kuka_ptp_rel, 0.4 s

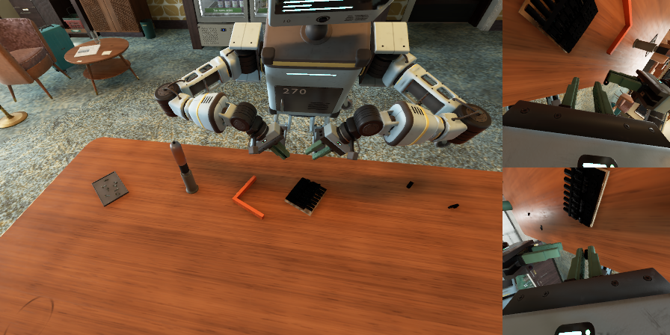R joints 102 52 -79 130 -90 54 69, 389 -65 113, -1 66 -75, 9 -75 -66, 8. L joints 99 46 -75 132 -97 57 86, 379 31 119, 1 -67 -74, 7 -74 67, 27. Torso joints 349. Base. Camera 994 -50 717, -65 -15 -74, -17 98 -5

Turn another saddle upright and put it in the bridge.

R: PTP_REL {A1 -2.70, A2 -8.01, A3 -1.53, A4 -2.73, A5 -8.28, A6 -2.89, A7 10.03}
R: GRIP(6.5)
L: PTP_REL {A1 -3.16, A2 -2.11, A3 -1.81, A4 0.39, A5 -5.95, A6 -2.53, A7 -0.58}
